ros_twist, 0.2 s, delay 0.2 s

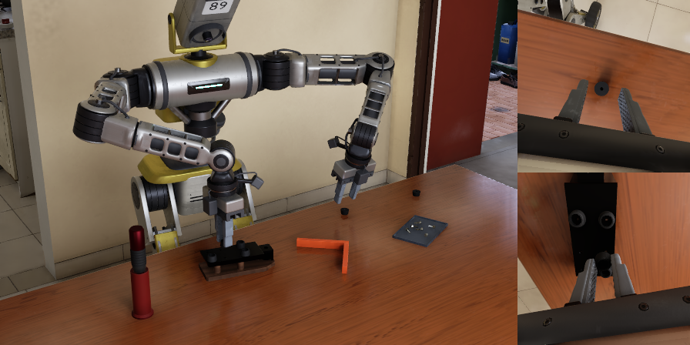R 445 -97 94, 0 1 -100, 99 14 0, 21. L 280 329 53, -30 -5 -95, -15 99 0, 42. Base. Camera 1903 -668 916, -84 38 -39, 41 91 0

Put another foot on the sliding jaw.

right_twist: {linear: {x: 0.001, y: -0.001, z: -0.014}, angular: {x: -0.02, y: 0.01, z: 0.01}}
right_gripper: {position: 0.017}
left_twist: {linear: {x: 0.000, y: 0.000, z: 0.000}, angular: {x: 0.00, y: 0.00, z: 0.00}}
left_gripper: {position: 0.042}
cmd_vel: {linear: {x: 0.000, y: 0.000}, angular: {z: 0.00}}
